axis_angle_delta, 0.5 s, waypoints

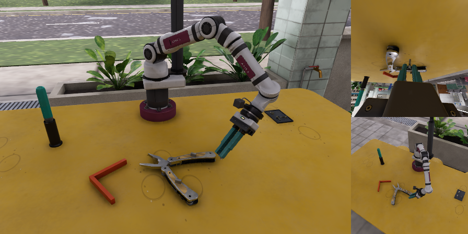R 434 157 68, 21 -65 -73, 96 27 4, 14. Camera 1041 -95 548, -87 15 -48, 17 99 0

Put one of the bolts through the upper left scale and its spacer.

position: 8.4 -8.6 0.0; rotation: -0.91 -0.40 -0.13 12.9; gripper: 0.0
